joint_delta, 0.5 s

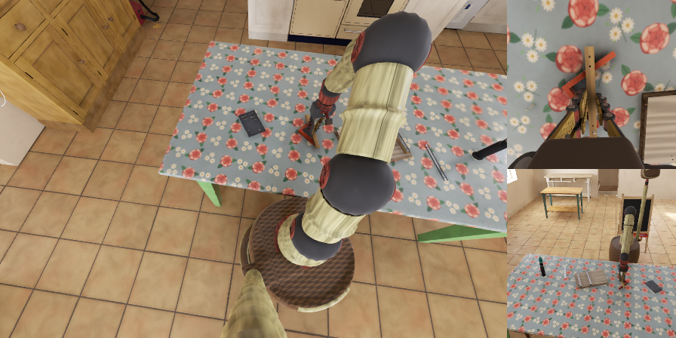R joints 33 18 35 92 0 34 -24, 490 -296 803, 1 -1 -100, -15 -99 1, 16. Torso joints 155. Base. Camera 33 169 1623, 38 -13 -91, -31 -95 0

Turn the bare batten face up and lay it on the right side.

R500488493504500514500484 B500500500
